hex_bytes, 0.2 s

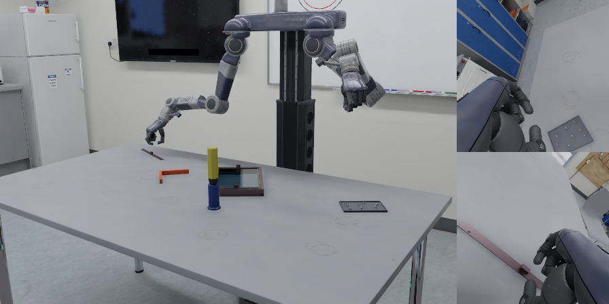R -392 556 2384, -5 100 -4, -80 -7 -60, 13, tips 17 27 106, 17 67 108, 7 43 75, -10 40 66, -21 40 59. L 405 271 1599, 0 100 0, 1 0 100, 8, tips 17 -30 107, 18 -64 107, 6 -44 74, -10 -40 66, -22 -39 59. Base. Camera 602, -1 24 97, 100 2 0

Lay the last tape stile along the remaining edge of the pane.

7DC8B18F88047F48D0DDD800800800800800800800800800800800800800800800800800800800800800E99800800800800800800800800800800800800800800800800800800
